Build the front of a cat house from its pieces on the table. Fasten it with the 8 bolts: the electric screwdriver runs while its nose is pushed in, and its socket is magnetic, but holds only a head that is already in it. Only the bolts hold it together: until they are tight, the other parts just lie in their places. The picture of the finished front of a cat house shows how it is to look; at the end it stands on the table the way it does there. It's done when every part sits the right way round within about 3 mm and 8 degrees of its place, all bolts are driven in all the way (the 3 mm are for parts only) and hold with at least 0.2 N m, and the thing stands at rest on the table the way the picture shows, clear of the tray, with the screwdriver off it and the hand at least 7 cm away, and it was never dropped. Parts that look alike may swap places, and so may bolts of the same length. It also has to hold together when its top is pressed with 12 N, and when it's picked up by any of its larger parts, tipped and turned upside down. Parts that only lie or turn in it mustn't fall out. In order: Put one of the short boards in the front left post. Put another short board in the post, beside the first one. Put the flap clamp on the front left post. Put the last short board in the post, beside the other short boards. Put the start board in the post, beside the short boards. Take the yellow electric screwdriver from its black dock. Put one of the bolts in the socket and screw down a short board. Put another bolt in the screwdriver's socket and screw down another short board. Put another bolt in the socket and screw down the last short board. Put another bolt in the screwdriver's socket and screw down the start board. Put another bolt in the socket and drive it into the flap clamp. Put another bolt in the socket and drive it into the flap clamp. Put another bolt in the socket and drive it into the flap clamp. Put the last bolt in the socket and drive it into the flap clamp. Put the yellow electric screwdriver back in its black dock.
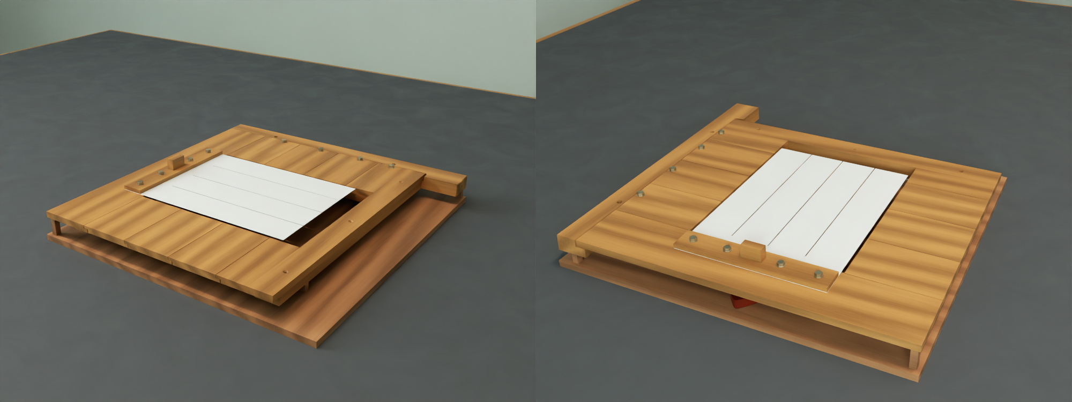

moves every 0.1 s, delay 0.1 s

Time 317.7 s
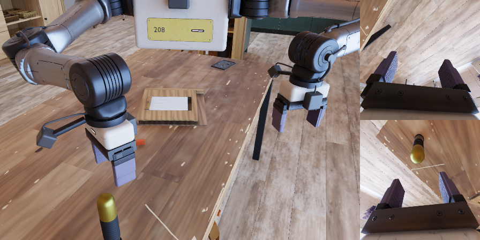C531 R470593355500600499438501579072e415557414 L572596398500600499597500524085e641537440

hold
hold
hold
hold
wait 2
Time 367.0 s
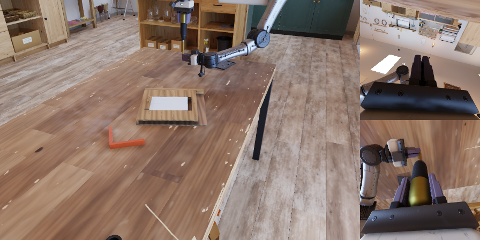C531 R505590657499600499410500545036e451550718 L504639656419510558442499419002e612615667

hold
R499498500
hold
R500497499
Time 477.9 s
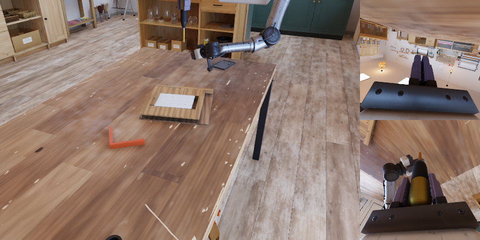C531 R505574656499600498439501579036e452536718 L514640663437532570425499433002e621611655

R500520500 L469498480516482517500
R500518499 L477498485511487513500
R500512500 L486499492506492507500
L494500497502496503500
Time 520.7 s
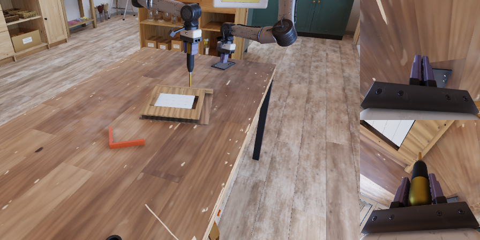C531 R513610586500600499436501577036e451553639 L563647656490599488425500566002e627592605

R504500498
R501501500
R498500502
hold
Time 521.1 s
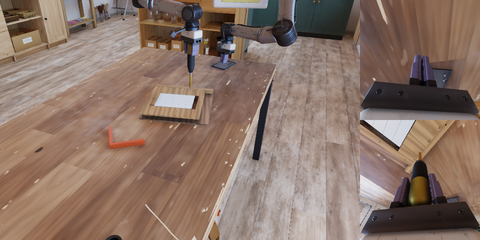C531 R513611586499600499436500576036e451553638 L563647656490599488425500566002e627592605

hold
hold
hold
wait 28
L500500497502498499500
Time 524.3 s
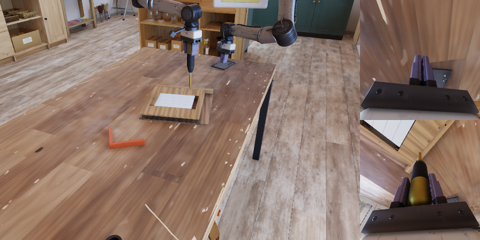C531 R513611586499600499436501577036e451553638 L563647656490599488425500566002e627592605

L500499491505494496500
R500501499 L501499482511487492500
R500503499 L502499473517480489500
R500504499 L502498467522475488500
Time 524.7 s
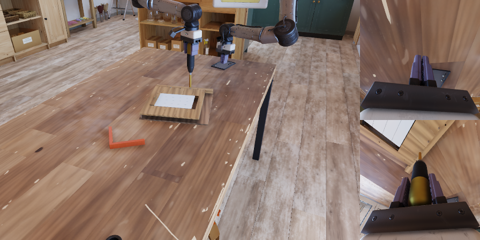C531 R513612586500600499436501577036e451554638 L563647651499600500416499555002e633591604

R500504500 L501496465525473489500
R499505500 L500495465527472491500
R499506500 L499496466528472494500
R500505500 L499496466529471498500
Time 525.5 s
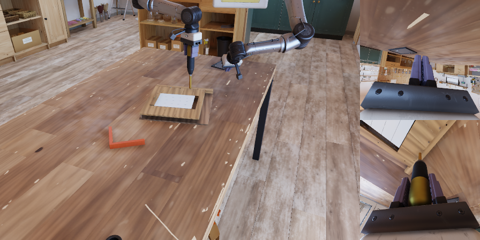C531 R513613586500600499436500576036e451554638 L562643618477565573404499471002e650598610

R500504500 L494496461526472513500e506515514
R500505500 L494494461523473515500
L493493461521473517500
L494494468517478515500
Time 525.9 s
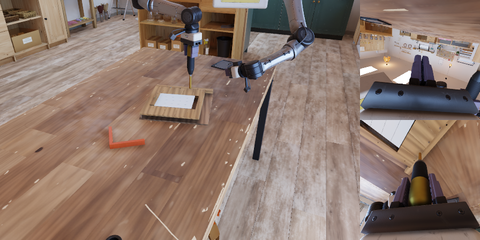C531 R513614586499600499436500576036e452555638 L560641600436527572425499434002e651605616

R500504501 L496496478511485511500
L498497487505491507500
R499504501 L499499496502496503500
L499499500
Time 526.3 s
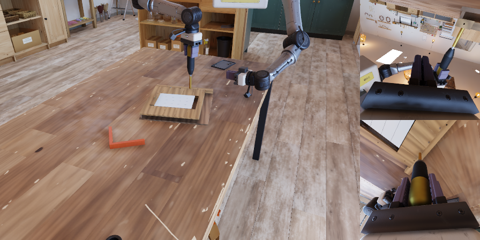C531 R513614586499600499436500576036e451555638 L559639590420506559440499420002e649608620

R500504501
hold
hold
hold
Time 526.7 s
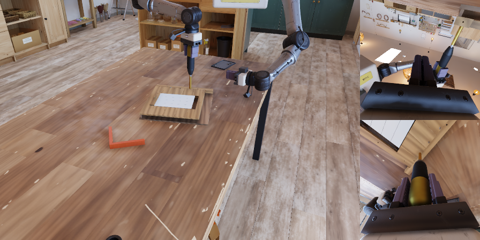C531 R513614586499600499436500576036e451555638 L559639591420506559441499420002e649608620

R500504500
hold
hold
R500504500
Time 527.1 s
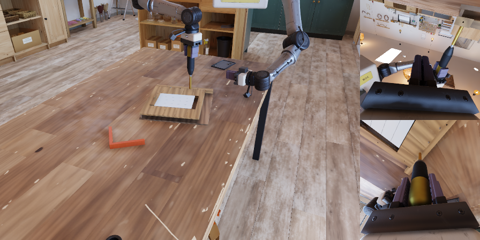C531 R513614586499600499436500576036e451555638 L559639591420506559441499420002e649608620

R500505500
hold
hold
hold
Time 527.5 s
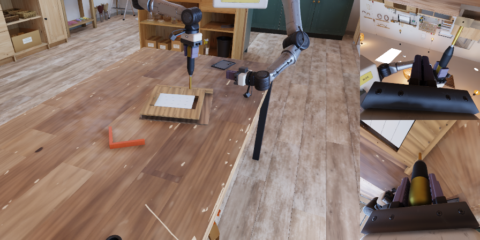C531 R513614586499600499436500576036e452555638 L559639591420506559441499420002e649608620

R499505501
hold
hold
hold
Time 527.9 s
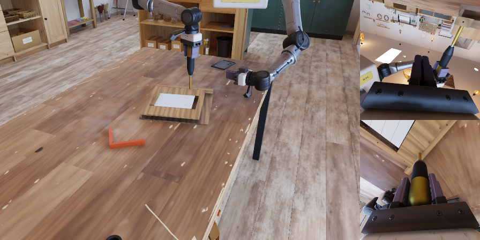C531 R513614586500600499436501576036e451555638 L559639591420506559441499420002e649608620

R500505501
hold
hold
hold
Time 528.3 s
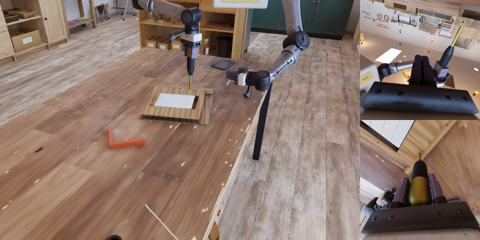C531 R513615586500600499436501576036e451555638 L559639591420506559441499420002e649608620

hold
hold
hold
hold
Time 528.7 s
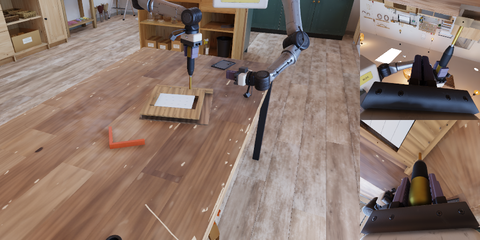C531 R513615586499600499436501576036e451555638 L559639591420506559441499420002e649608620

hold
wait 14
R500500501
R499495500
R499491500
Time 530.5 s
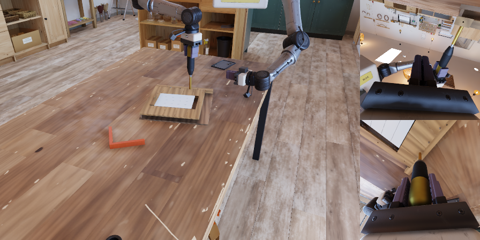C531 R513614586499600499436501576036e451555638 L559639591420506559441499420002e649608620

R499488499
R499488498
R499493498
hold
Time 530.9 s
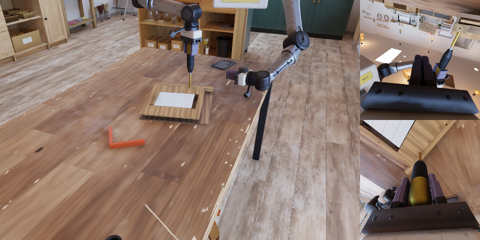C531 R513611586499600499436500576036e451553638 L559639591420506559441499420002e649608620

R500497499
hold
hold
hold
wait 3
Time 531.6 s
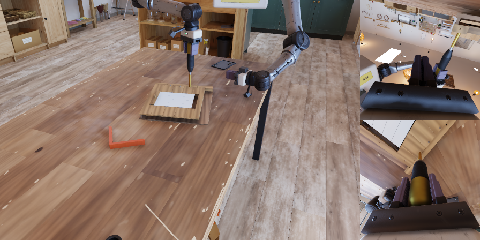C531 R513611586499600499436500576036e451553638 L559639591420506559441500420002e649608620

hold
hold
hold
hold
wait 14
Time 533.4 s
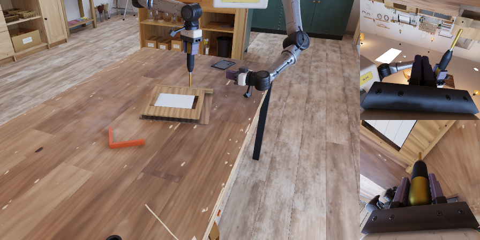C531 R513610586499600498436501576036e451553638 L559639591420506559441499420002e649608620

hold
hold
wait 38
R500499500 L494503498498497497500
R500500500 L485506496495493493500
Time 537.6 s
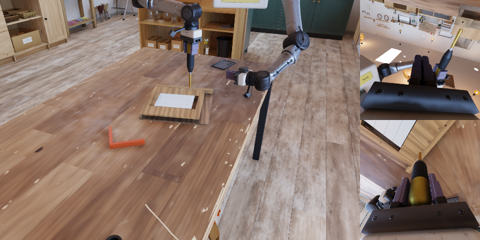C531 R513610586499600498436501577036e451553638 L558639591419506559441500419002e649608620

R500502500 L473511495492489487500
R500503499 L463516493489484481500
R500503499 L459517491489482477500
R501503500 L460517489490481477500e486483482
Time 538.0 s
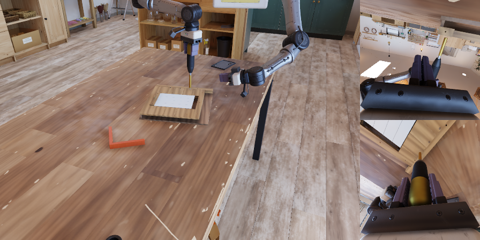C531 R513612586499600498436501577036e451554638 L546645588414532540457500410002e647606617

R500503500 L468514490492484481500
R499502500 L478510493495489486500
L489506497497494492500
hold
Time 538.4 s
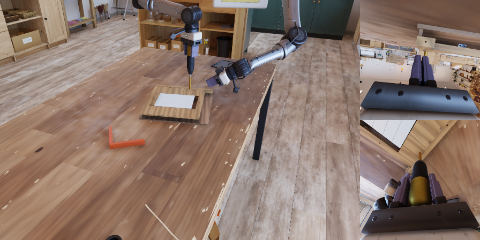C531 R513613586499600498436501577036e451554638 L533650584420556519476500403002e640600611

hold
hold
hold
hold
hold
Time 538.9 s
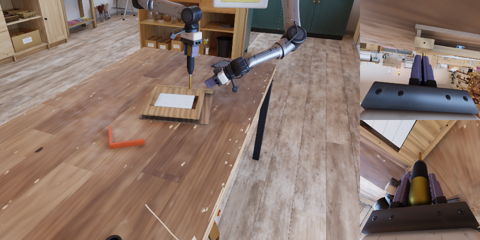C531 R513613586499600498436501576036e451554638 L533651584420557518477499403002e641600611

hold
hold
hold
hold
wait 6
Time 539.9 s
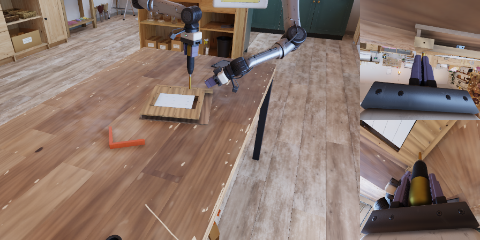C531 R513613586499600498436501577036e451554638 L533651584420557518477499403002e641600611

hold
hold
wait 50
L500502500
L500504501
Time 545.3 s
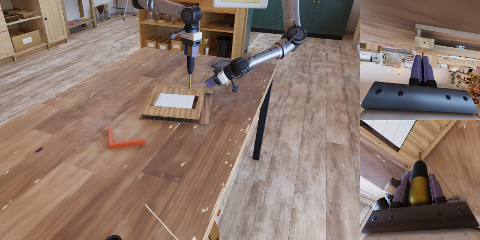C531 R513613586499600498436501577036e451554638 L533651584420557518477499403002e640600611

L500506501
L500506501
L500505501
hold
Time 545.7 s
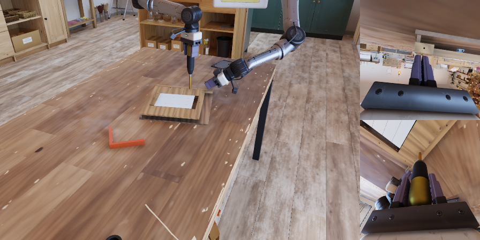C531 R513613586499600498436501577036e451554638 L533653585420557518477499403002e640601612

R500499500
R500496500
R500493500
R500491499
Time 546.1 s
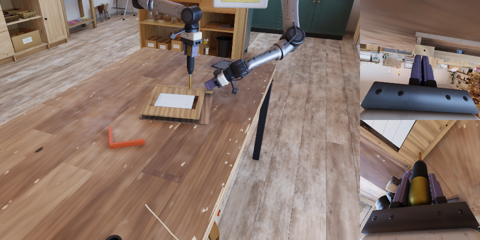C531 R513612586499600499436501576036e451554638 L533653585420557518477499403002e640601612

R500492499
R500494499
R500496500
hold
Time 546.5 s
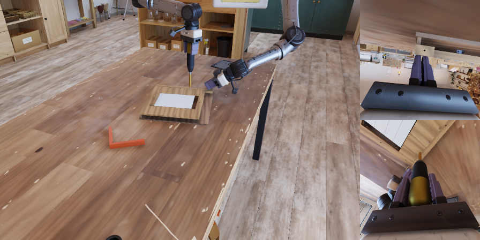C531 R513610586499600499436501576036e451553638 L533653585420557518477499403002e640601612

hold
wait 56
R500498500 L500500500
R502493500 L500496500
R505486501500498500500 L500492498500499501500
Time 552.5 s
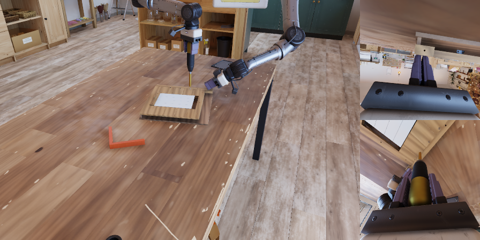C531 R513609586499600499436501577036e451553638 L533653585420557518477499403002e640601612

R513479502500495500500e503489492 L499488492501499503500
R522473503500492500500 L499485485502499506500
R532470503500489500500 L504484479503498512500
R539469503500486500500 L511484478504496518500
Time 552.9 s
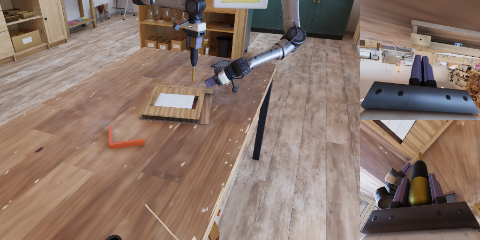C531 R520600587499600498429500570036e454548632 L533647580416551518479499402002e641602613

R541471503500485500500 L522487489504495521500
R540470503500485500500 L530489503503496521500
R540470504500485500500 L535491515503497517500
R540471504500485500500 L537492523502497514500
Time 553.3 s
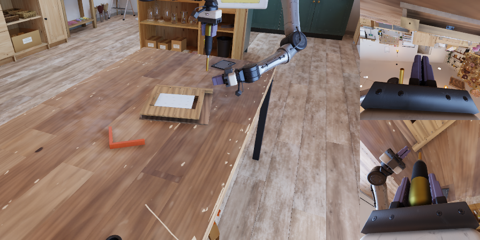C531 R538587589499600498415500552036e465543621 L544642578404523514485499401002e651612624

R541470503500485499500 L534493526501497511500e535513533
R540472502500486500500 L528495526501498509500
R532482502500488500500 L519496519501499507500
R524495503500491500500 L511498512501500504500
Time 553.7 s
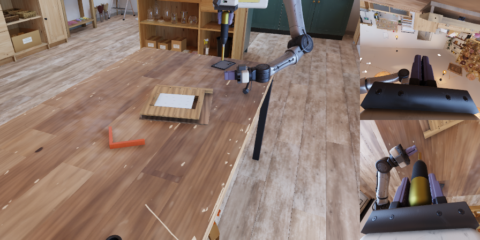C531 R556575590500600498405500532036e478537612 L557639588401508511489499401002e664617638

R513509502500495500500 L504499506
R505518500500498500500 L501500502500500501500
R500517500 L500500500
R499511500
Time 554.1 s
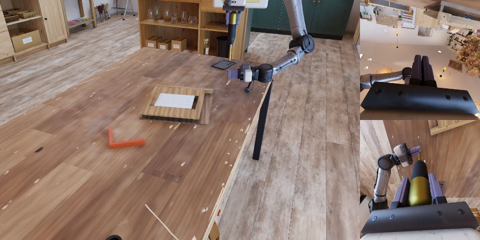C531 R561580591500600498403500526036e481541610 L559639591401505511489499401002e665618639

hold
R500500499
L500500500
hold
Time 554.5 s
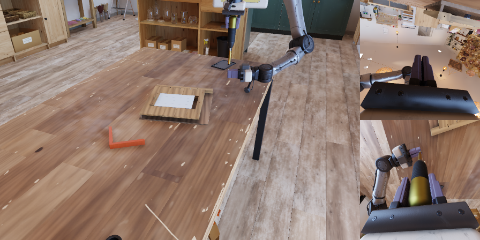C531 R560582591500600498403500526036e481541610 L559639591401505511489499401002e665618639

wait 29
R500499500
R500502500
R500506501
R499510502
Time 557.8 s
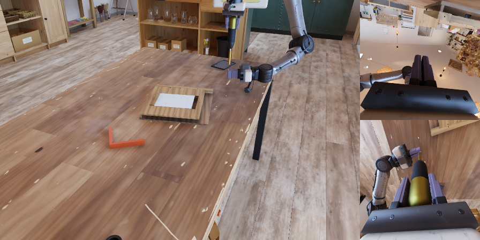C531 R560584591500600498403500526036e481542610 L559639591401505511489499401002e665618639

R499512502
R499511501
R500507501
R500504500
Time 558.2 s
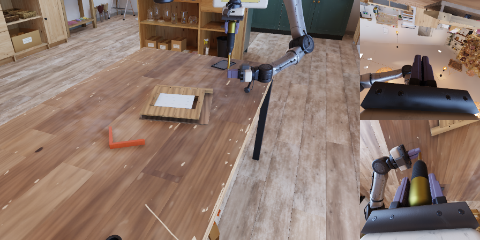C531 R560589592500600498403500526036e481545611 L559639591401505511489499401002e665618639

R500502499
R500502499 L500499500
R500503500
R500504500
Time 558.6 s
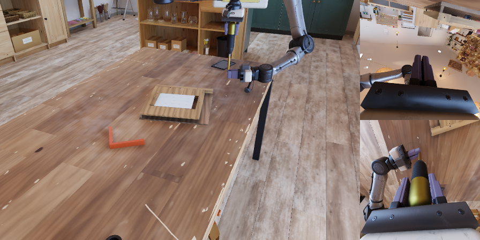C531 R560590592500600499403500526036e481546611 L559639591401506511489499401002e665617639

R500504500500498500500
R500503500500481500500
R500502500500461500500
R500502500500451500500e499494500
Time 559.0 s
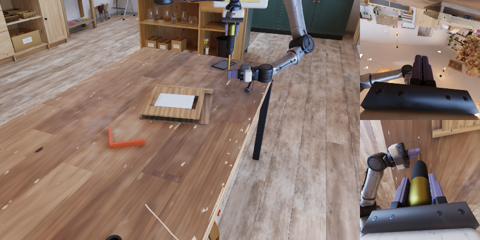C531 R560590592500600498400500497036e481546611 L559639591401506511489499401000e665617639

R500502499500450500500
R499501499500455500500
R500501500500463500500
R500501500500490500500
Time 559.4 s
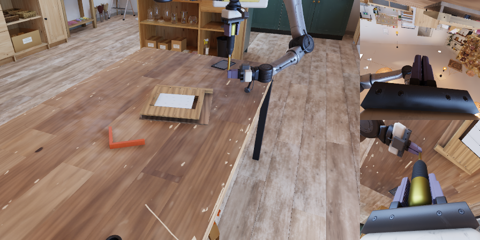C531 R560590592501600499424500436036e480543611 L559639591401506511489499401002e665617639

R500501500500520500500
R500501500499539499500
R499501501499548499500
R500501500500550499500
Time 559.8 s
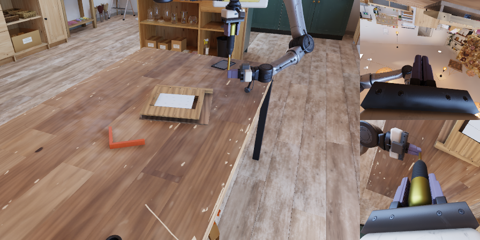C531 R560590592501600498402500479036e480545611 L559638591401506511489499401001e665617639

R501501500500550500500
R501501500500550500500
R500500499499550499500e500502500
R500500499500547499500
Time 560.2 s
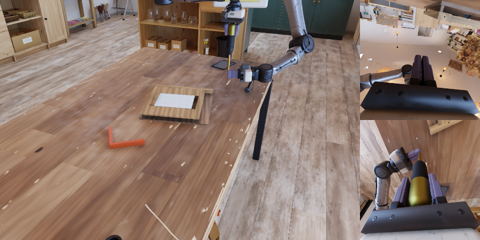C531 R560590592499600499415500553036e481546611 L559639591401506511489499401001e665617639

R500499499500541500500
R501499500499526500500 L500499499
hold
hold
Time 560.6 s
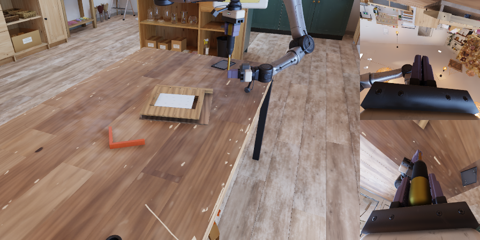C531 R560590592499600499443500582036e481547611 L559638591401505511489499401001e665618639

hold
hold
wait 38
L500500500500500500512
R500498500
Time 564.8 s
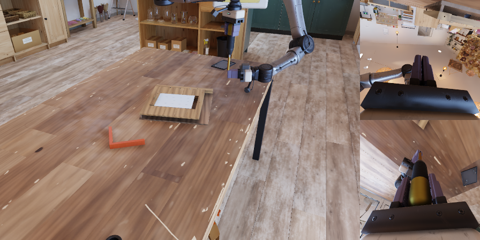C531 R560590592499600499442500582036e481547611 L559639591401505511489499401001e665618639

L500501500
hold
hold
hold
R500496499
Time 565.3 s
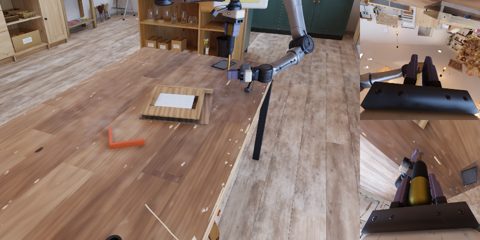C531 R560590592499600499442501582036e481547611 L559639591401505511489499401013e665618639

R500492500
R499487500 L503500499
R496483499500501500500 L509500498
R490485498500502500500 L513499497
